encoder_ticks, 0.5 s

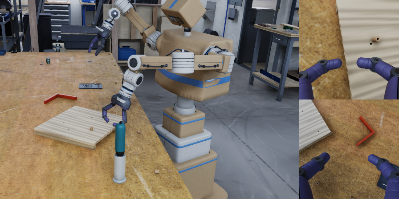R joints 156 49 -116 122 -77 15 -110, 426 -321 1048, 52 0 -85, 0 -100 0, 70, tips 0 -44 146, 0 43 147. L joints 102 15 -103 82 -67 -15 -84, 555 138 824, 46 -4 -89, 43 -86 26, 23, tips 0 20 130, 0 -19 130. Torso joints 381. Base. Camera 1151 1299 1440, -53 -77 -35, -83 55 5
3821,2603,724,3436,1168,2221,801,70,0,-44,146,0,43,147,3208,2214,877,2981,1281,1875,1095,23,0,20,130,0,-19,130,381,0,0,2048

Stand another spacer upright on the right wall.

3820,2603,724,3437,1169,2219,802,70,0,-44,146,0,43,147,3283,2232,801,2971,1212,2165,1425,23,0,21,130,0,-20,131,383,0,0,2048
